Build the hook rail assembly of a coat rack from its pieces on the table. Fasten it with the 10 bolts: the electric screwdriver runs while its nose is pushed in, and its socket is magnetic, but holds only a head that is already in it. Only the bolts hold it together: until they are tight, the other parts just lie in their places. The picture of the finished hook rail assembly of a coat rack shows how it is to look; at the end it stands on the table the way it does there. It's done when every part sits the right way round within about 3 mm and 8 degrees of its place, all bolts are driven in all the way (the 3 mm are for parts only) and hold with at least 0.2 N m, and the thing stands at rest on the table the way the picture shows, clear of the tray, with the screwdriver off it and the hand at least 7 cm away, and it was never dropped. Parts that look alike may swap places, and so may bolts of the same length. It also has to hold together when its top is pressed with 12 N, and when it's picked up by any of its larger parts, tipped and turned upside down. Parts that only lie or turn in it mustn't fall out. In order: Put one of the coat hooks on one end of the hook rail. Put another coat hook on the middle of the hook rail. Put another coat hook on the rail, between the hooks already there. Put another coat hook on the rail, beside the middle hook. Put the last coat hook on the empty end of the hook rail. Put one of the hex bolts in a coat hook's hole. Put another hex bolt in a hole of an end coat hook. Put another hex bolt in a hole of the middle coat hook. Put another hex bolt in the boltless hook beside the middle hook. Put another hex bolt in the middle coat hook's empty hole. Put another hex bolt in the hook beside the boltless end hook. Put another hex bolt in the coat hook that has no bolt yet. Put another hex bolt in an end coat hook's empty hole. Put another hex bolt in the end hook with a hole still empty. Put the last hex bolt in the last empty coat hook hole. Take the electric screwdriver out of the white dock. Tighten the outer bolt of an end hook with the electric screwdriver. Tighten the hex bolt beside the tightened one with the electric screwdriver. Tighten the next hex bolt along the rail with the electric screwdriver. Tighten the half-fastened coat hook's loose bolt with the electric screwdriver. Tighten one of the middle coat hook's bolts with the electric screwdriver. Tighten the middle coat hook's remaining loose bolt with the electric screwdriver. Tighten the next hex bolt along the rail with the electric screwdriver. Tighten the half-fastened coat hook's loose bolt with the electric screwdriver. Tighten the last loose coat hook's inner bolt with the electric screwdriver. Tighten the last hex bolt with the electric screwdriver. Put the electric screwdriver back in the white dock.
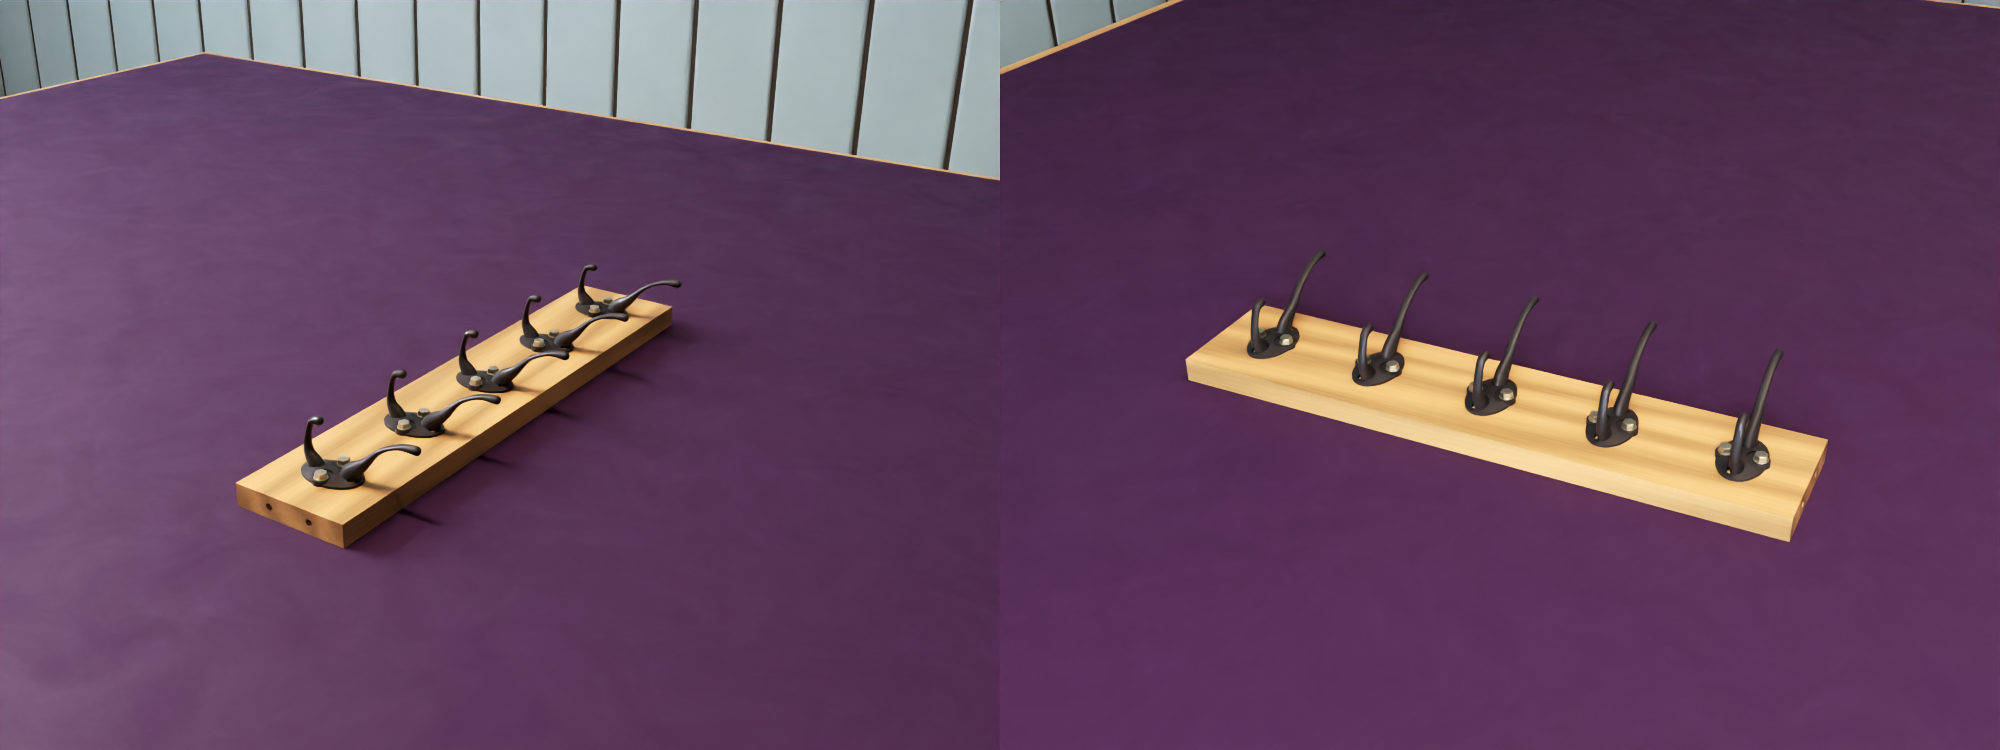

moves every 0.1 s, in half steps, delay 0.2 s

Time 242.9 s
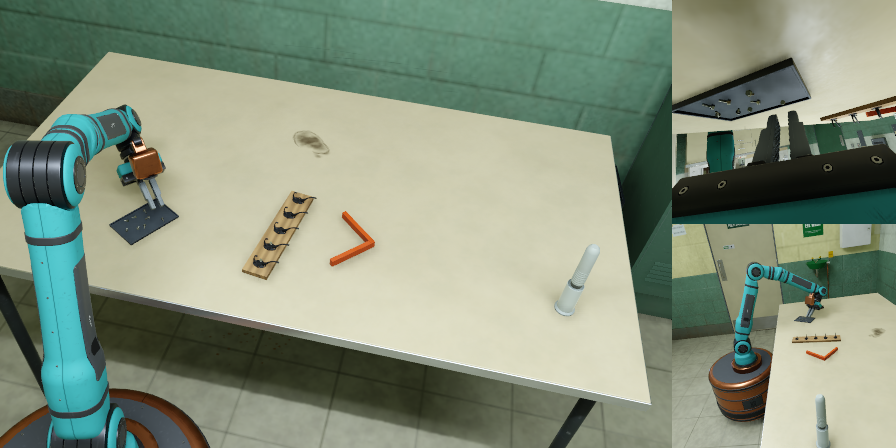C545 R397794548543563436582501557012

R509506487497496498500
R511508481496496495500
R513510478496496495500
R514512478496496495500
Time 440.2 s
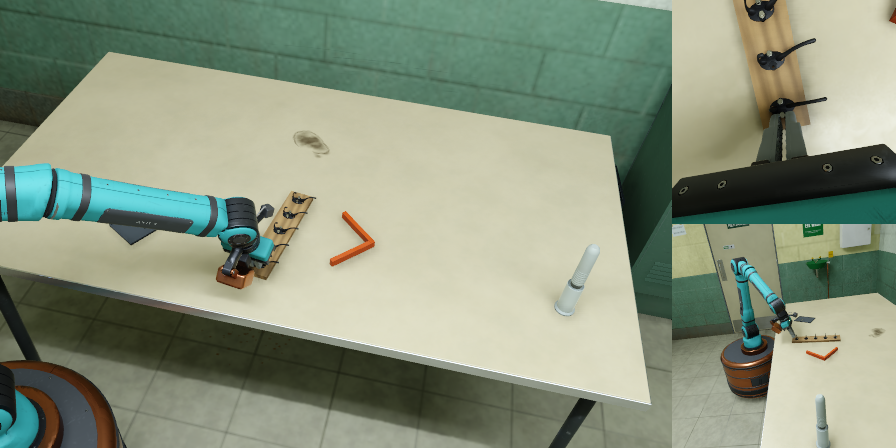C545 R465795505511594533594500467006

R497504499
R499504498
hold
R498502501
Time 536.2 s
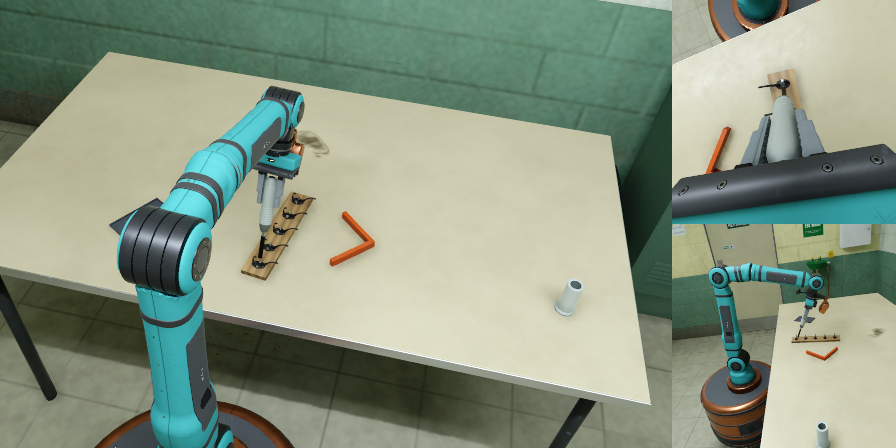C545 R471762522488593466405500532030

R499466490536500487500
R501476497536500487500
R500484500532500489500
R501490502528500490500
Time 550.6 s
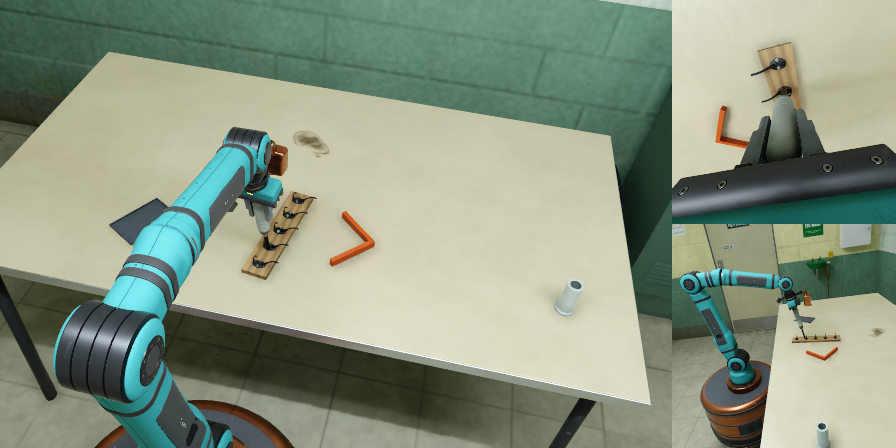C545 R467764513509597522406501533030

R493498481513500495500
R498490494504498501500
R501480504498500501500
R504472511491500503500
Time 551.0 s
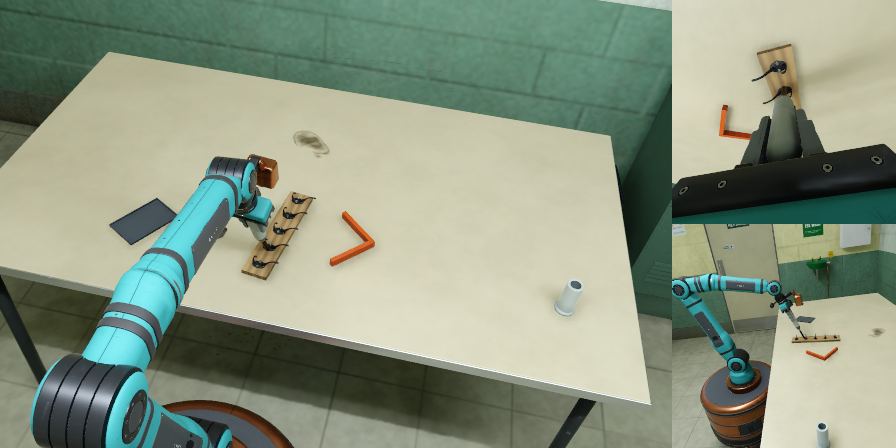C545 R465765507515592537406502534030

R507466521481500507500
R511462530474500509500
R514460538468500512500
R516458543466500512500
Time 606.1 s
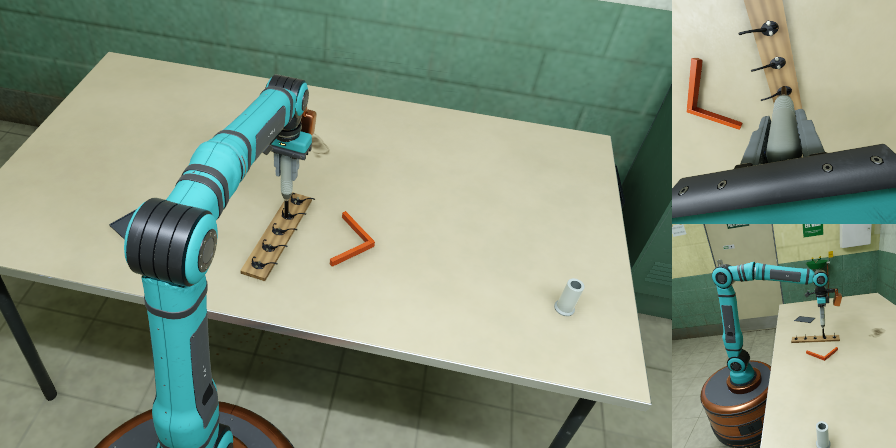C545 R480763549501600500406501533030

hold
hold
hold
hold
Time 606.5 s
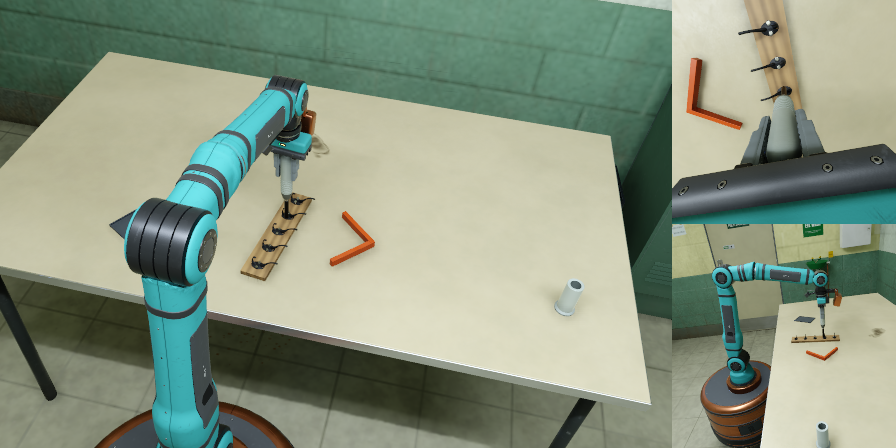C545 R480763549501600500406501533030

hold
hold
hold
hold
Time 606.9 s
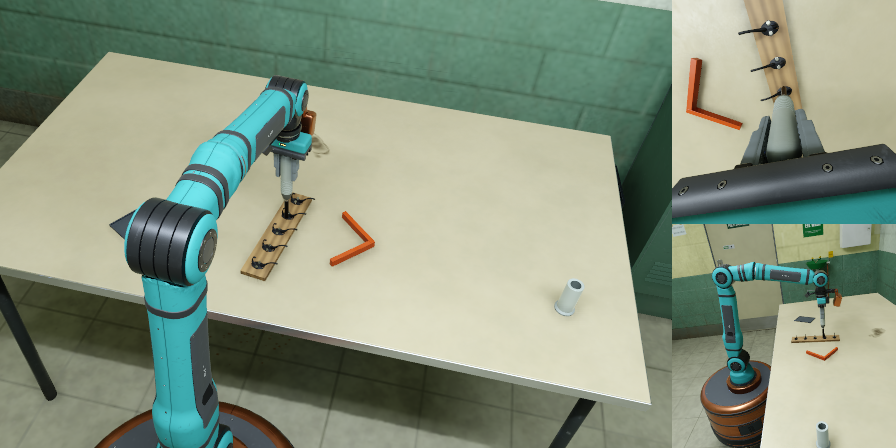C545 R480763549501600500406501533030

hold
hold
hold
hold
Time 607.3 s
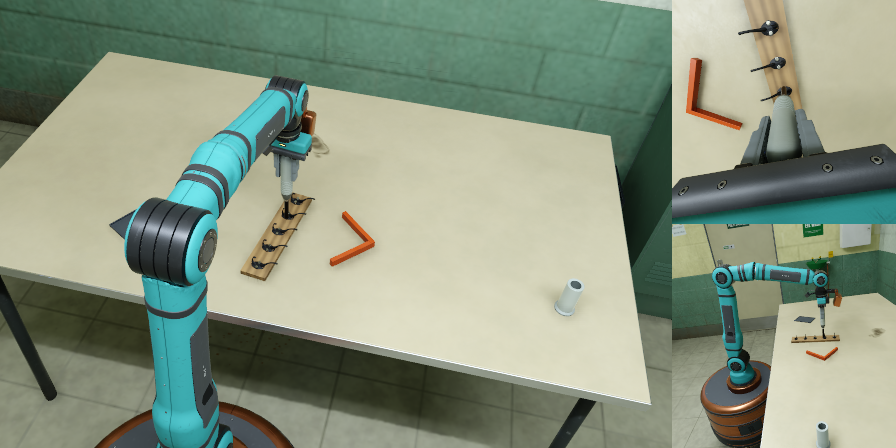C545 R480763549501600500406501533030

hold
hold
hold
hold
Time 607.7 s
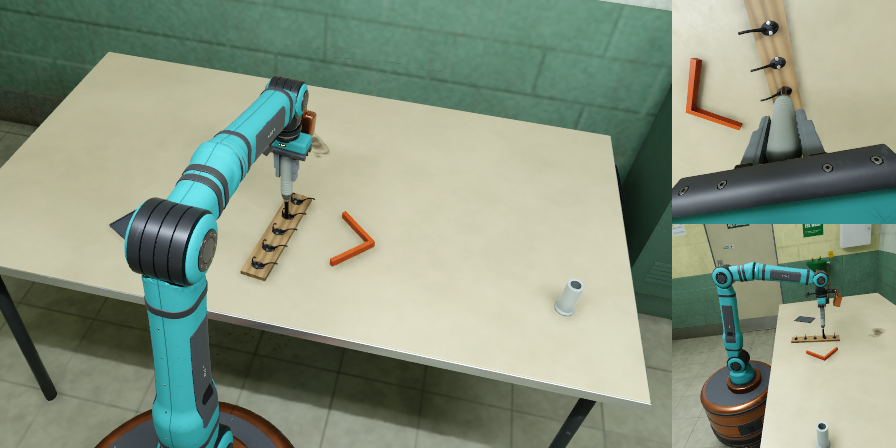C545 R480763549501600500406501533030

hold
hold
hold
hold
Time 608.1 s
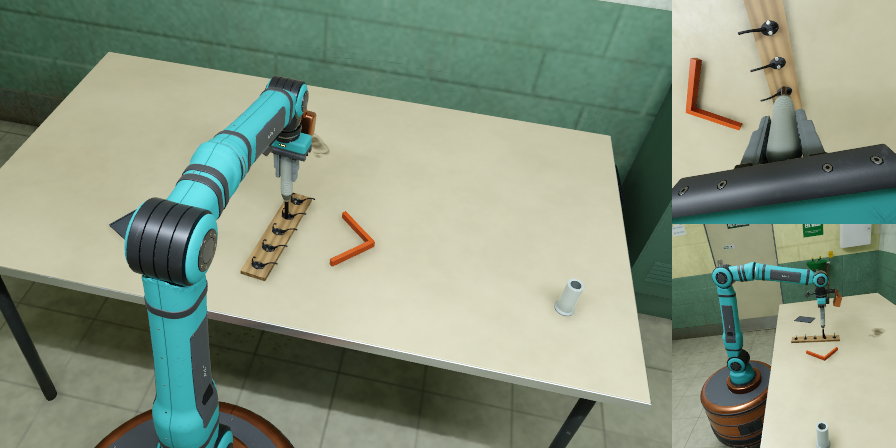C545 R480764549501600500406501533030

hold
hold
hold
hold
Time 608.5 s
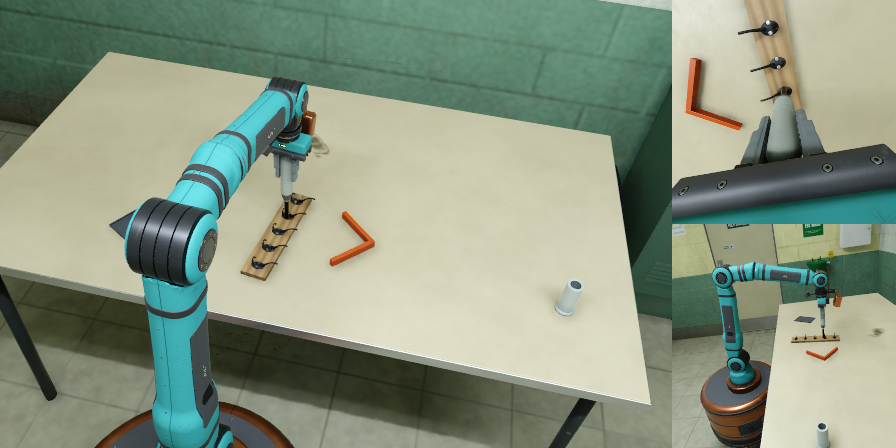C545 R480764549501600500406501533030

hold
hold
R499508498500500500500
hold
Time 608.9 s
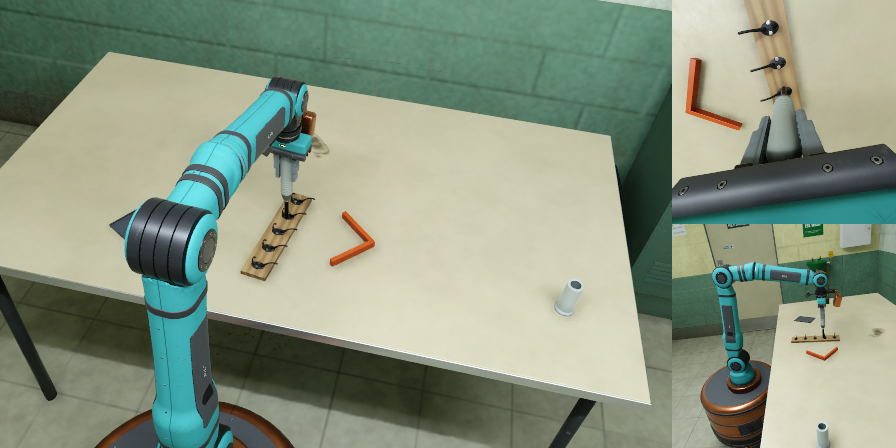C545 R480764549501600500406501533030

hold
hold
hold
hold
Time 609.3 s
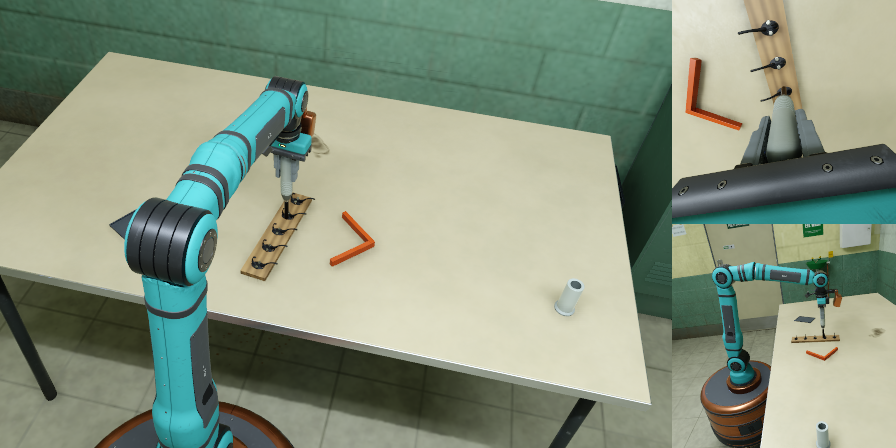C545 R480764549501600500406501533030

hold
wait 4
R499504498
R499500498
R499496498
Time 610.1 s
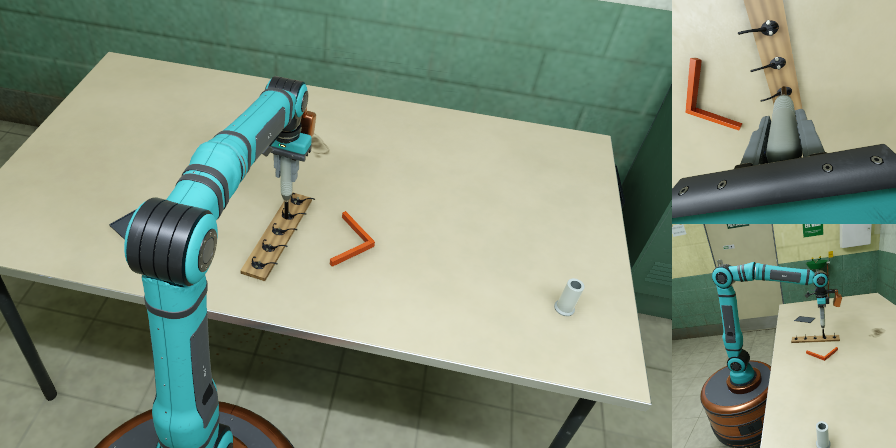C545 R480764549501600500406501533030

R499492498
hold
hold
R499500496
R499504496
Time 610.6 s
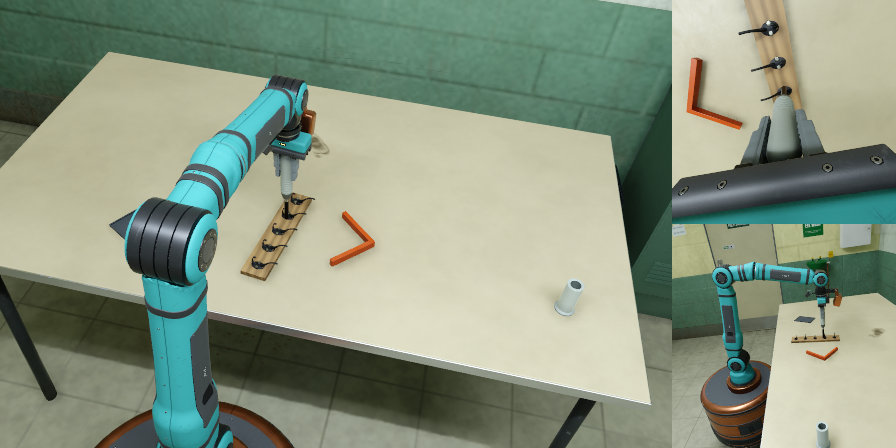C545 R480763549501600500406501533030

R499508496
R499510498
R499510498
R499510498
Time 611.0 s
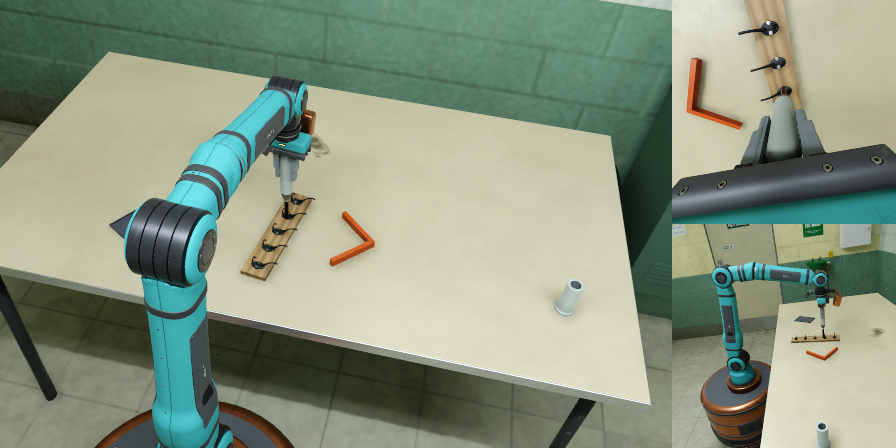C545 R480763549501600500406501533030

hold
hold
hold
hold
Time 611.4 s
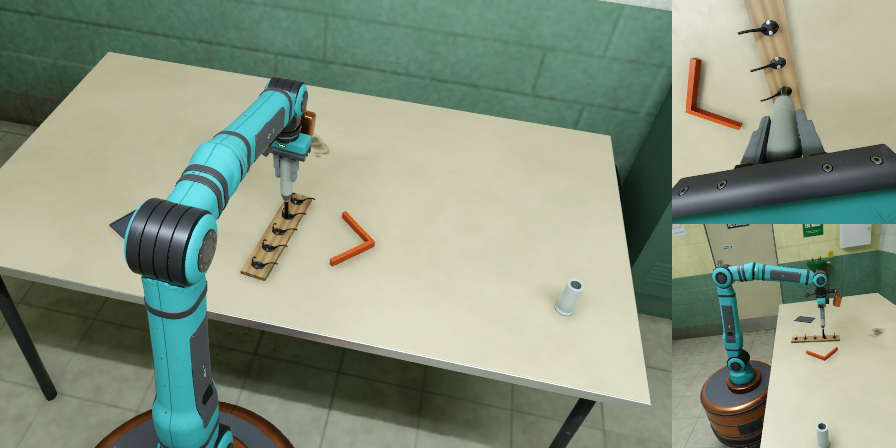C545 R480764549501600500406501533030

R499508498
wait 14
R499504498
R499496498
R498492494502500499500
R496492489508500497500
R492496477515500495500
R489498464524500491500
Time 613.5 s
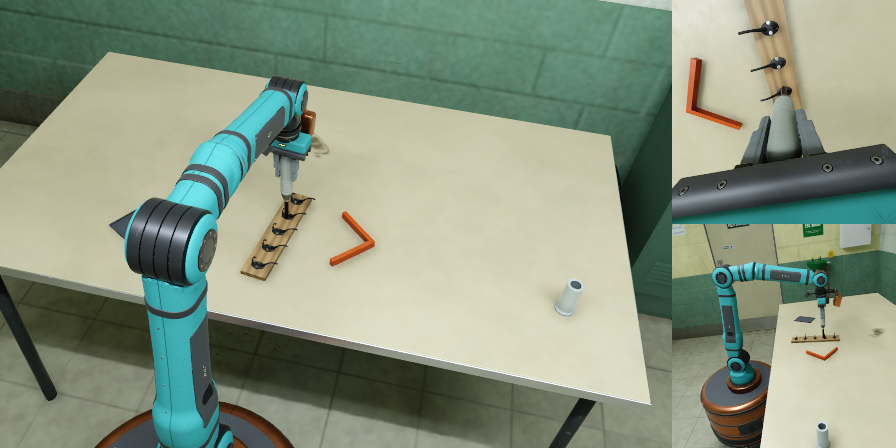C545 R480763549501600500406501533030

R484502450534500488500
R482506443540500486500
R481510441540500486500
R480510443536500487500
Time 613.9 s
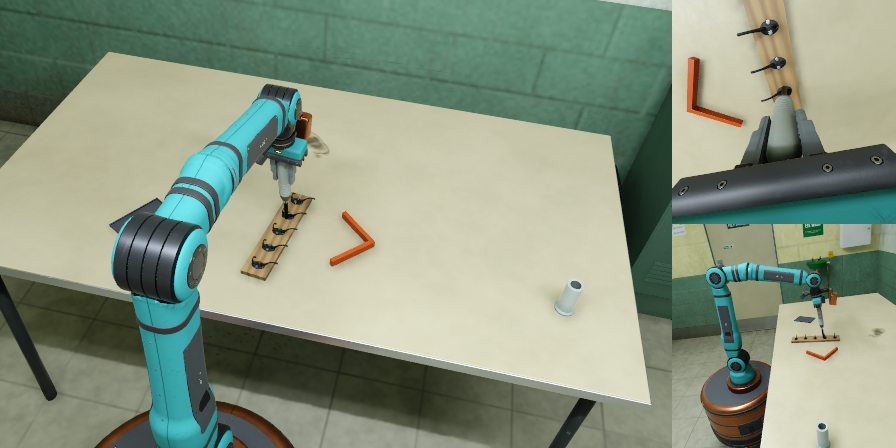C545 R479763545505599512406501533030

R484508455528500490500
R489504470517500494500
R493496486
R497486499
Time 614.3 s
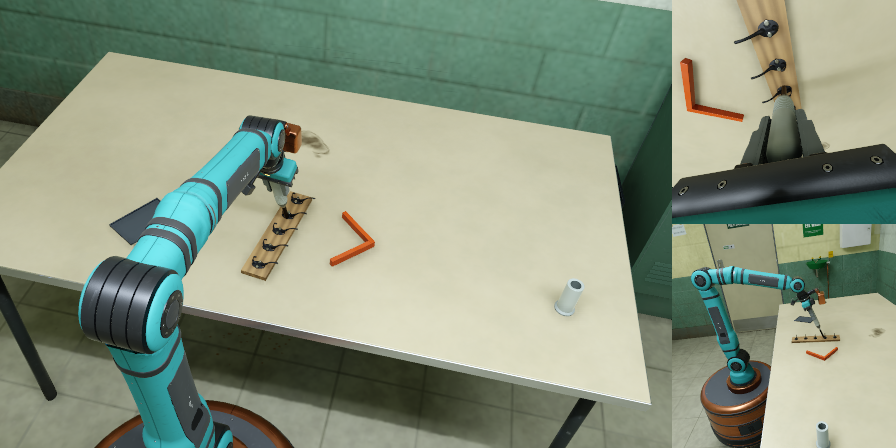C545 R476765537513593535406501533030

R500476506494500502500
R504468516489500504500
R507464525479500507500
R511460532472500510500
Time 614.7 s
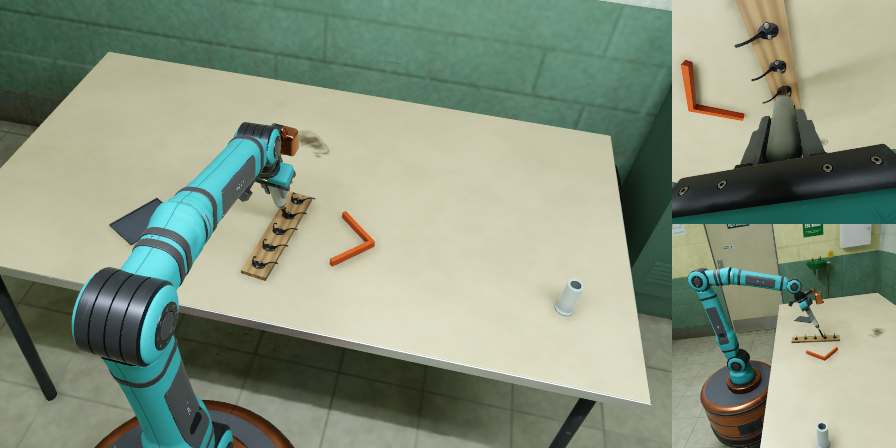C545 R475764536514592537406501533030

R516458539468500511500
R518458545466500512500
R520466550468500511500
R521476552470500511500
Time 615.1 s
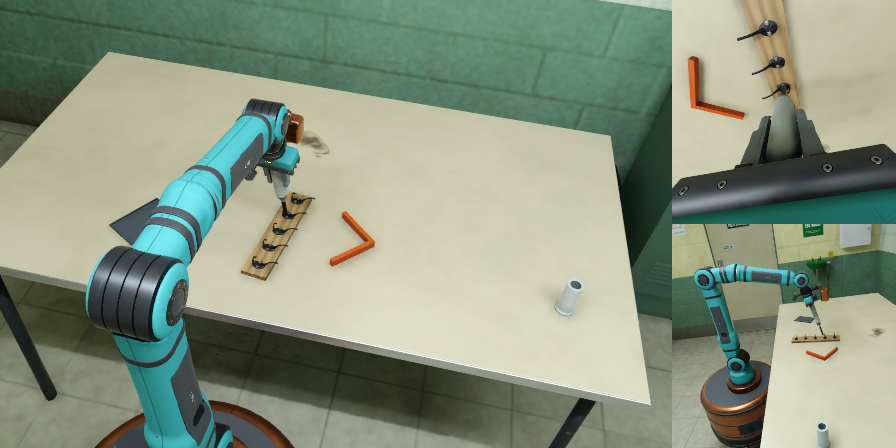C545 R477759540510597524406501533030

R520486550474500509500
R517490541477500508500
R513494529483500506500
R508498516
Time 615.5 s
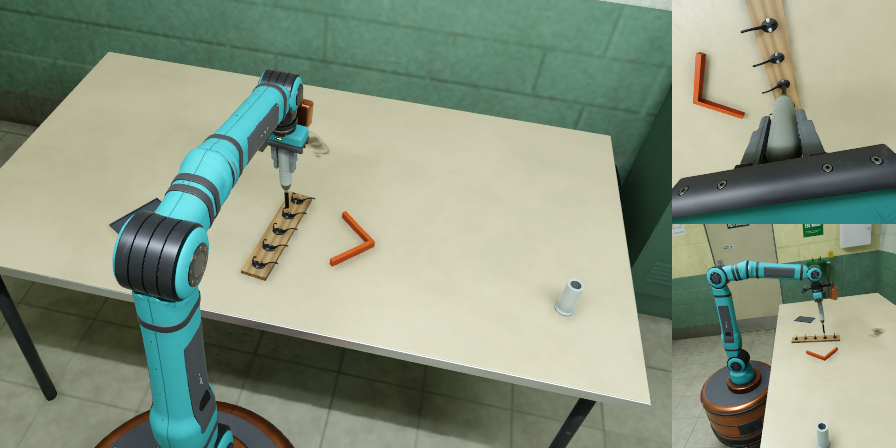C545 R480755549503600507406501533030

hold
R501498502
hold
hold
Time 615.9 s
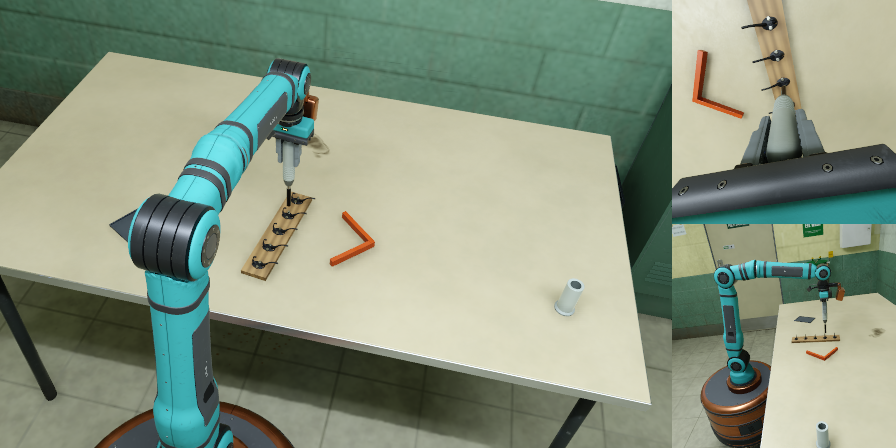C545 R481755553501600500406501533030

hold
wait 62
R501498497
R502504499
R503510501
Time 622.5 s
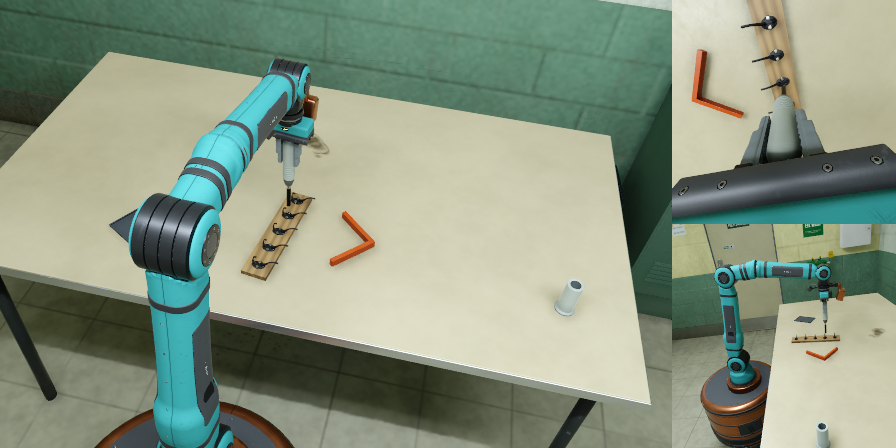C545 R481755553501600500406501533030

R500518500
R500520500
R499522498
R501518497
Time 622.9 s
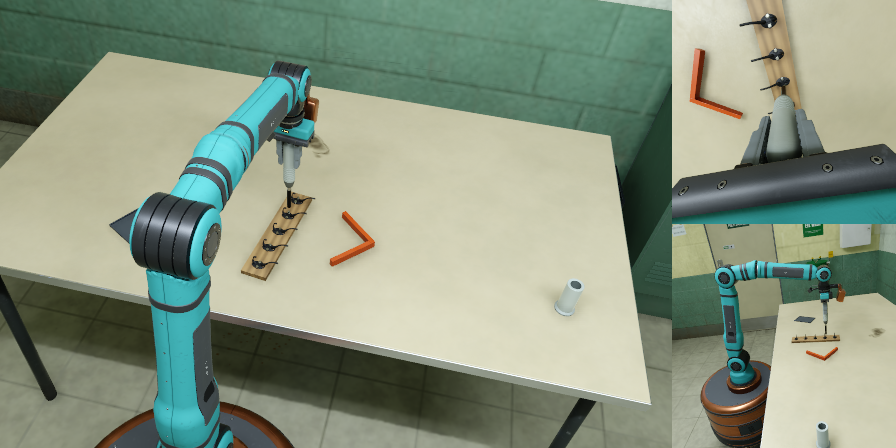C545 R482757553501600500406501533030

R501516497
R501512497
R501512497
R501510497
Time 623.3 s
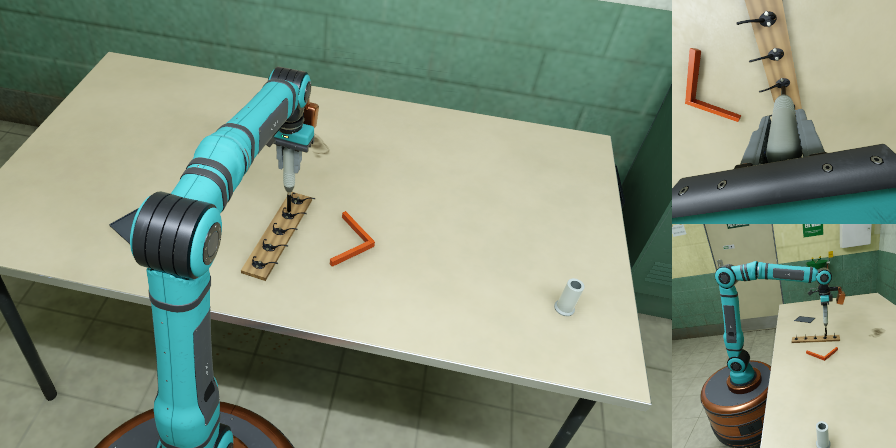C545 R482761553501600500406501533030

R499512498
R499512498
R499512498
R499512498
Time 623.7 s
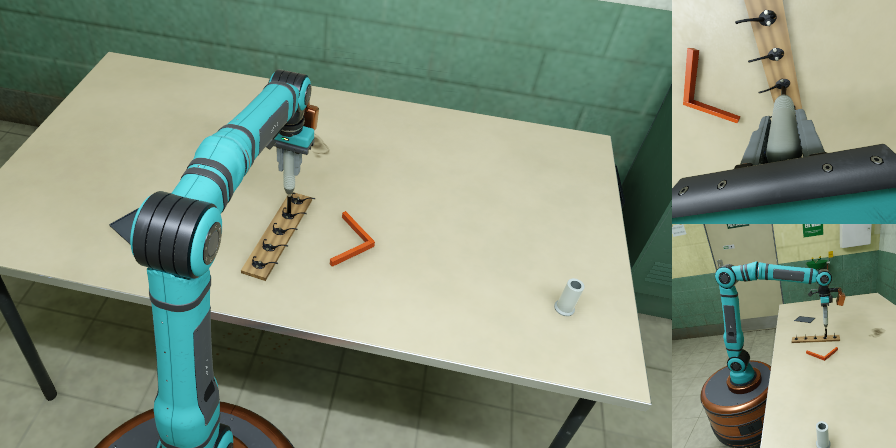C545 R482762553501600500406501533030

R499512498
hold
R499514498
hold
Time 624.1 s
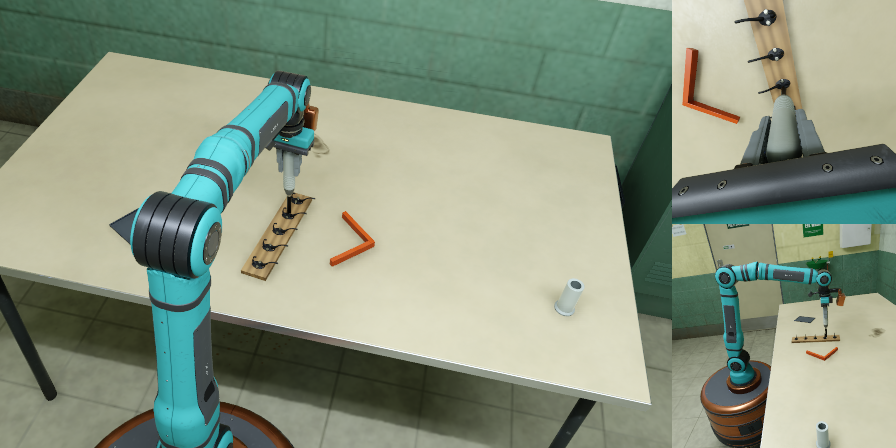C545 R482763553501600500406501533030

hold
hold
hold
hold
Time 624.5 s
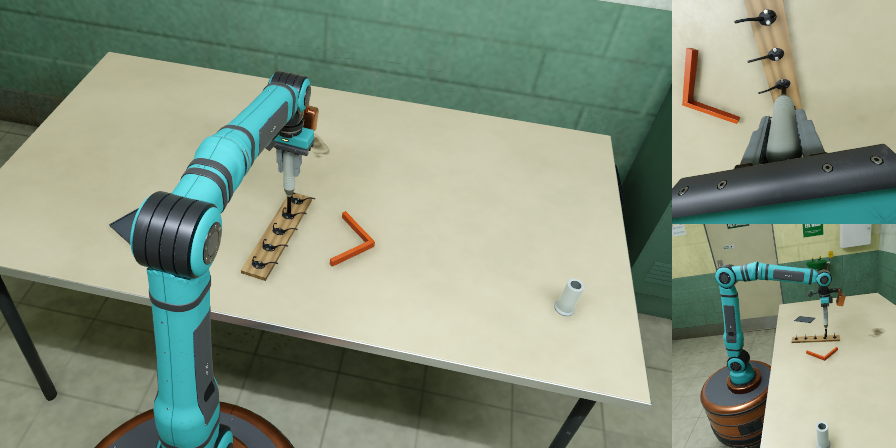C545 R482763553501600500406501533030

hold
hold
hold
hold
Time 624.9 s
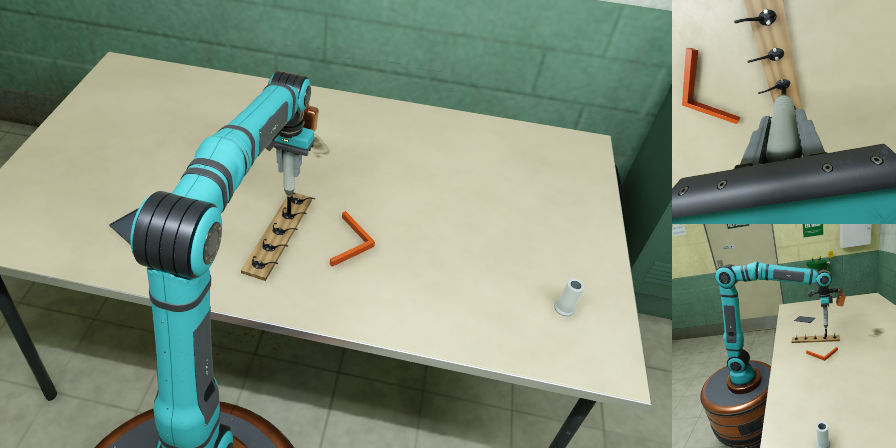C545 R482763553501600500406501533030

hold
hold
hold
hold
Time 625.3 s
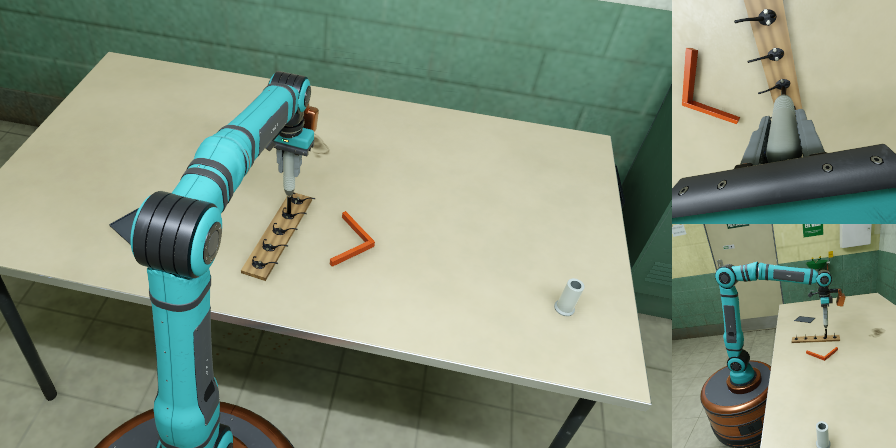C545 R482763553501600500406501533030

hold
hold
hold
hold
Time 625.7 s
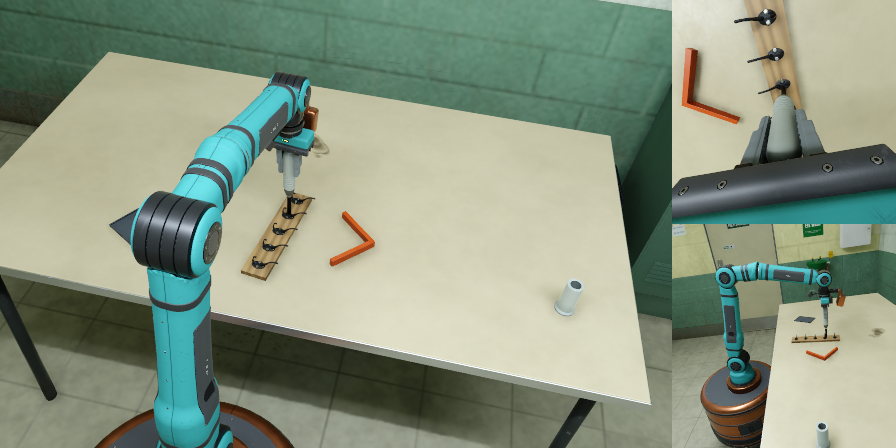C545 R482763553501600500406501533030

hold
hold
hold
hold
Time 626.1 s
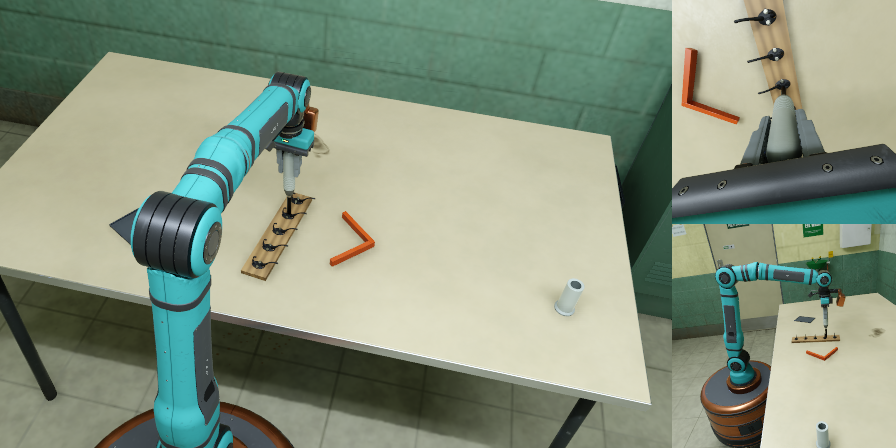C545 R482764553501600500406501533030

hold
hold
hold
hold
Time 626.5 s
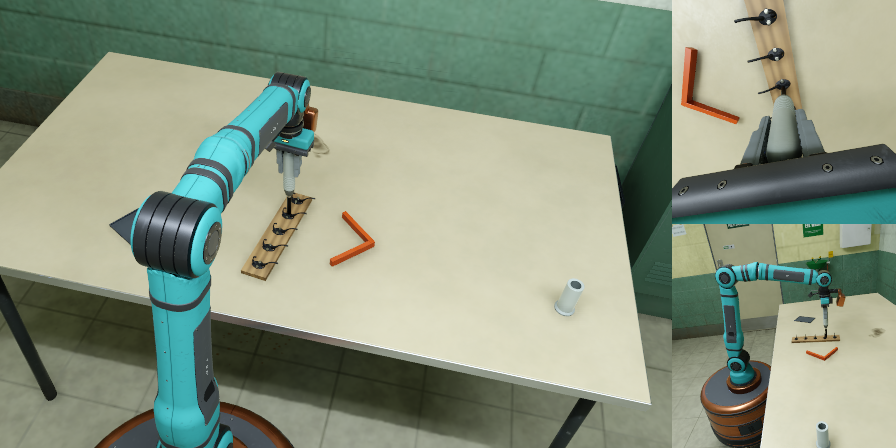C545 R482764553501600500405501532030

hold
hold
hold
hold
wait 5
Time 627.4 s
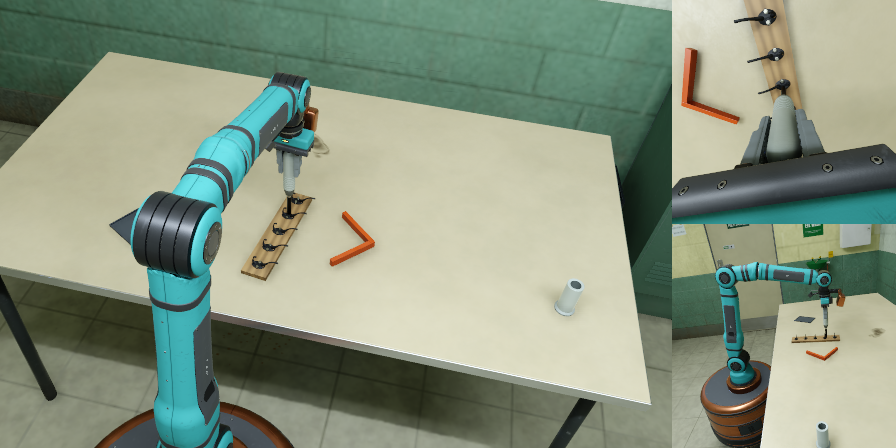C545 R482764553501600500406501533030

hold
R499506498
R499502498
R499498498
R499494498
R499492498
hold
R499498498
R499504498
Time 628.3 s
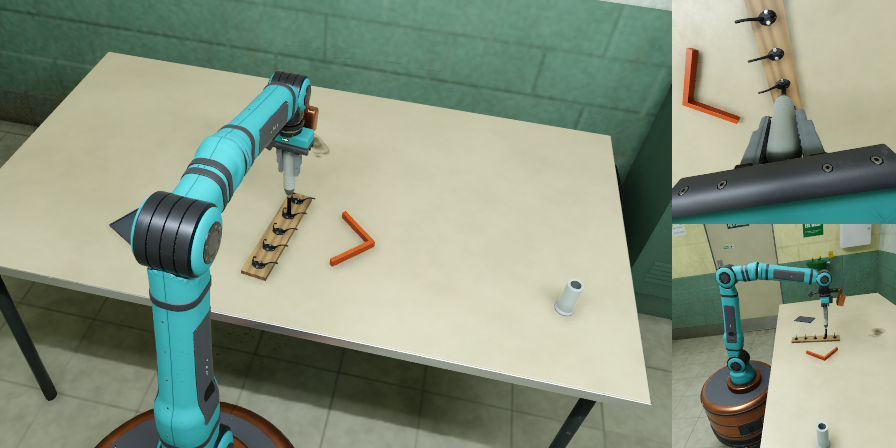C545 R482763554501600500405501533030

R499508498
R499510496
R499510496
hold
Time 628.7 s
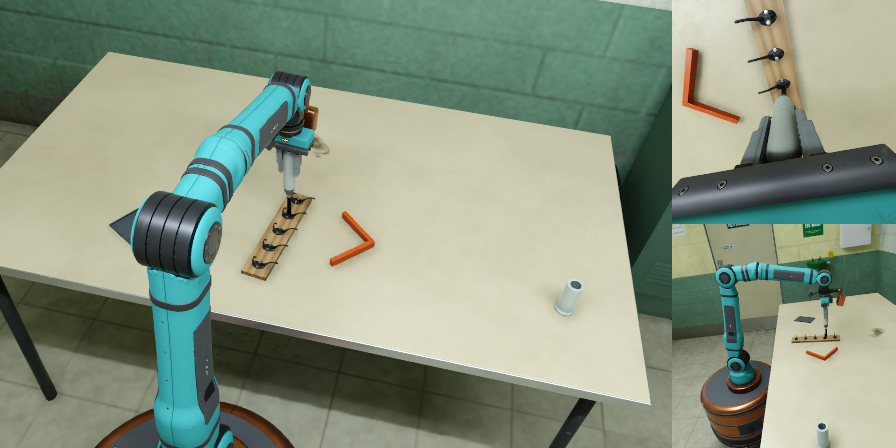C545 R482763554501600500405501533030

R499508498
hold
hold
hold
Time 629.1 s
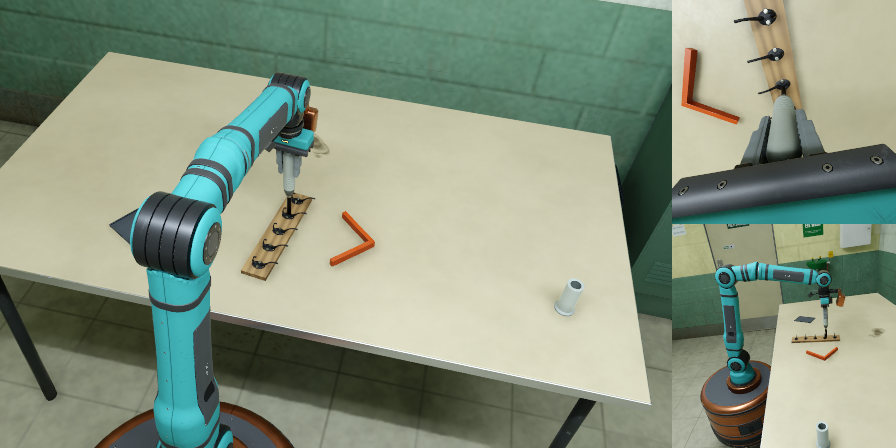C545 R482764553501600500405501533030

hold
hold
hold
hold
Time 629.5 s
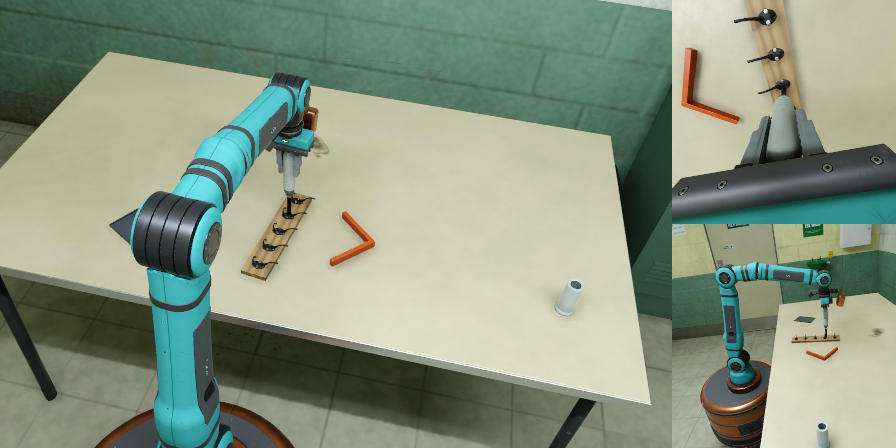C545 R482764553501600500405501533030

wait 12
R499502498
R499496496
R502492499499500503500
R504492505495500504500
R509496518486500507500
R513500531475500509500
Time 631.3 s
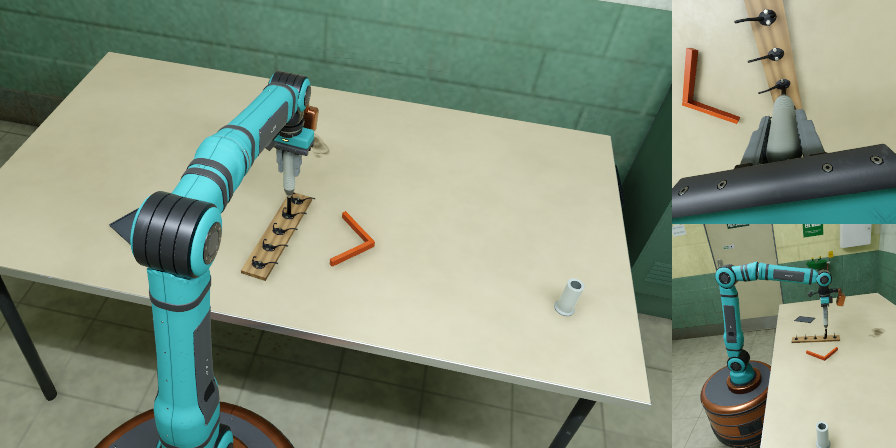C545 R482763553501600500405501533030

R517502543466500512500
R519506553462500513500
R519508555460500514500
R517512549464500513500
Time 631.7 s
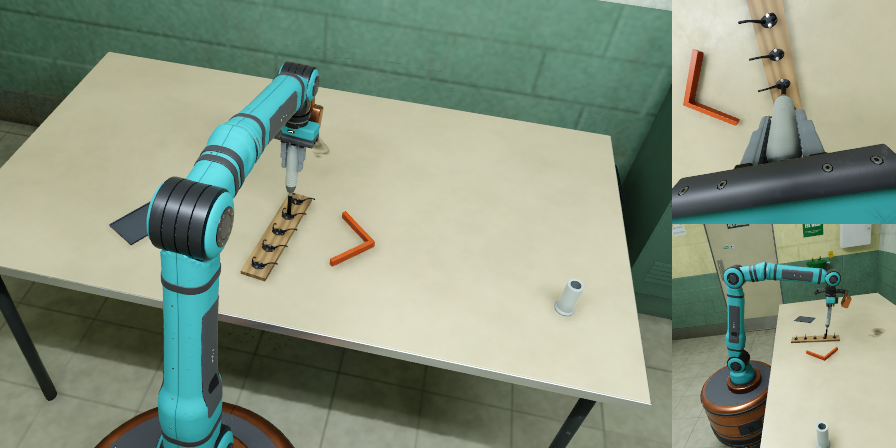C545 R484763558495599484405500532030

R515510537472500510500
R510506522481502507500
R505496509
R503486501500500500500
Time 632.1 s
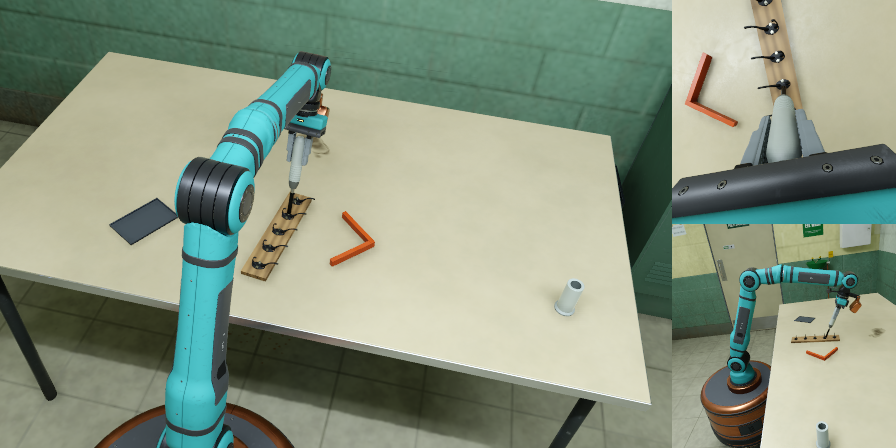C545 R486765566488592464405500532030

R500474494506500498500
R497464486511500496500
R493458479517500494500
R489452476525500491500
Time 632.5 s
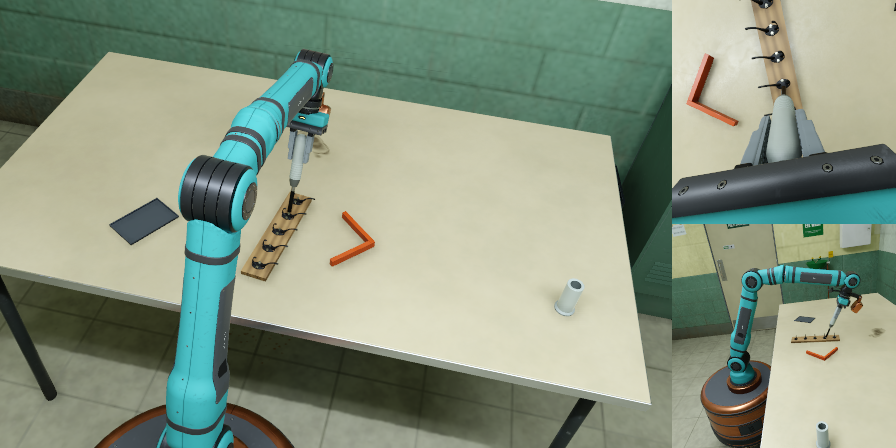C545 R486764566488592463405500533030

R490452478530500489500
R493460487534500488500
R498470494536500487500
R502480499534500488500
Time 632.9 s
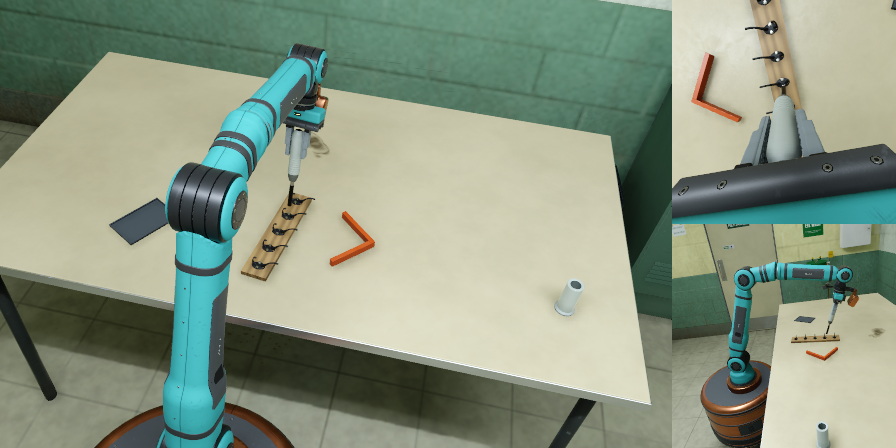C545 R485757563492597476406501533030

R502486499530500489500
R502490499527500492500
R502494499520500495500
R503500501
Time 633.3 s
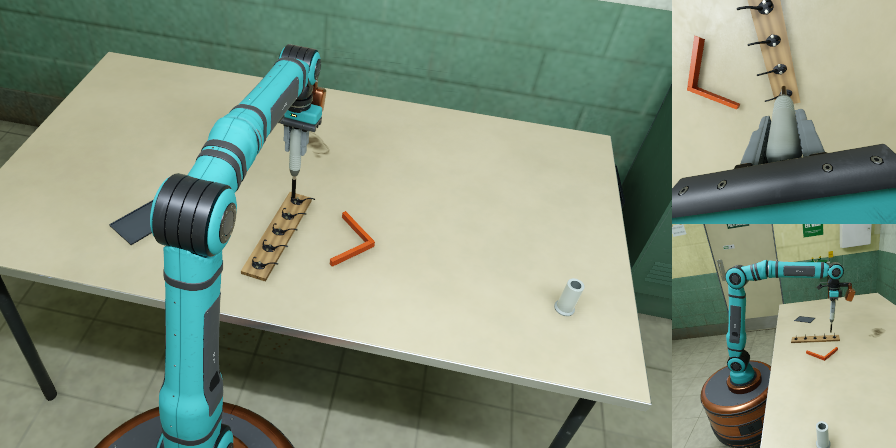C545 R485755564499600493406501533030

R503500501506500498500
R503500501
hold
hold
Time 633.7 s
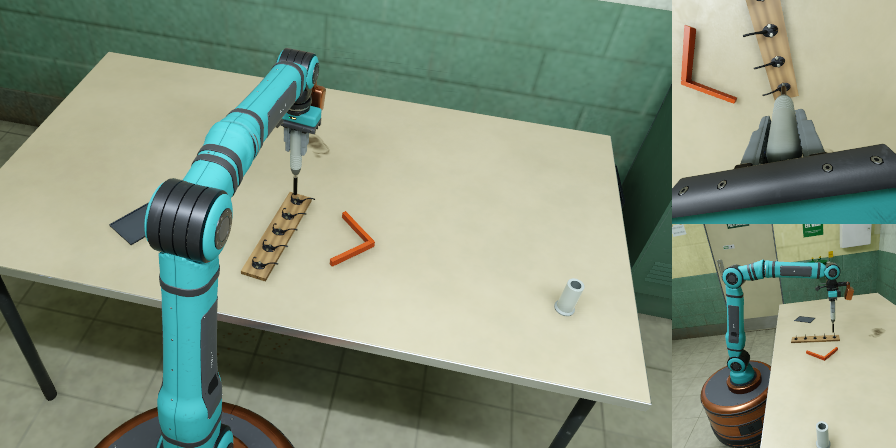C545 R485755564500600500406500533030

hold
hold
hold
hold
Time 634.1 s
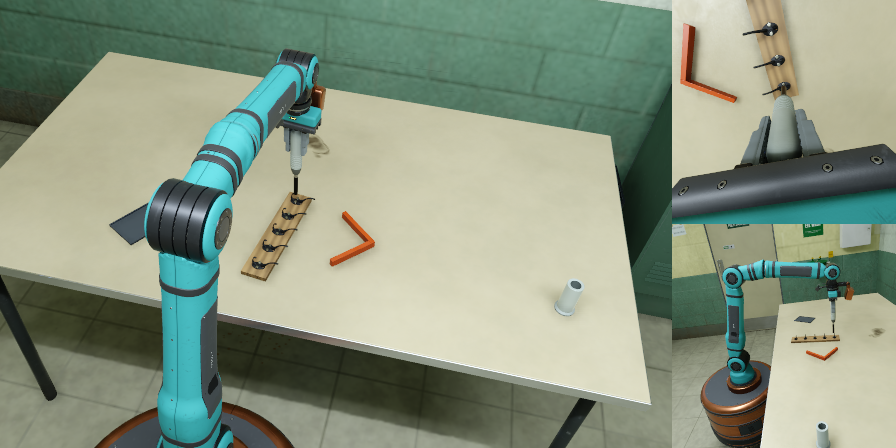C545 R486755564501600500406501533030

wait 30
R499498496
R498504494
R498510494
R500516494
R501520496
R501520496
R501516497
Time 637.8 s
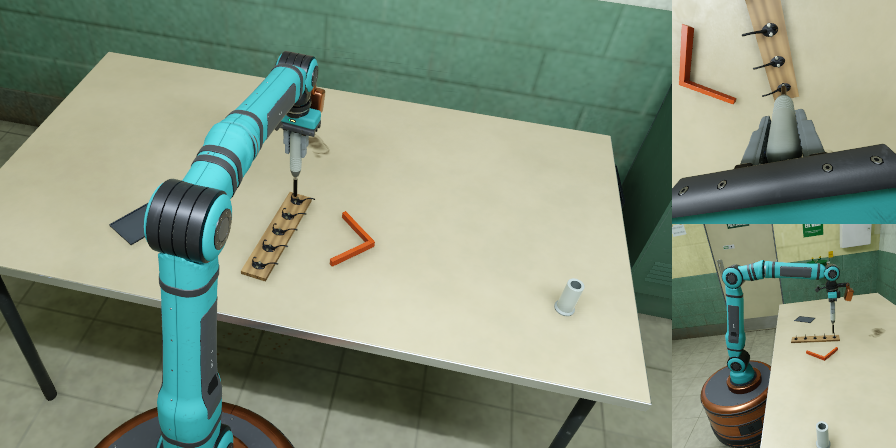C545 R485757564501600500406501533030

R501514497
R501512497
R499510498
R499510498
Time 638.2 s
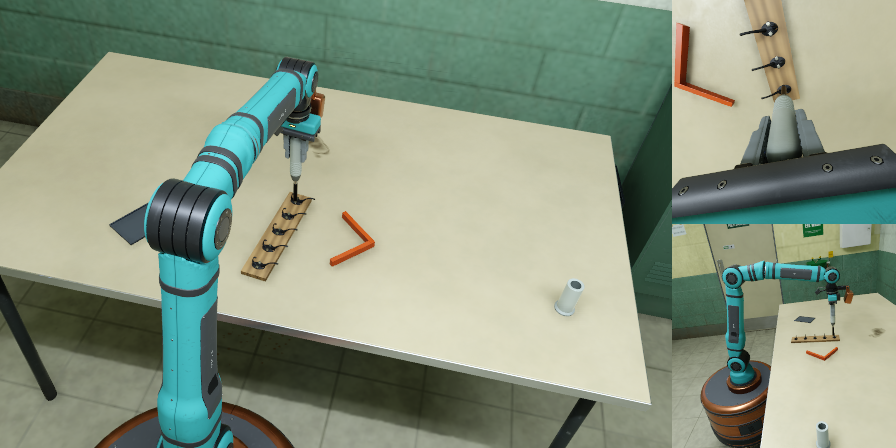C545 R485760564501600500406501533030

R499510498
R501510497
R501512497
R501512497
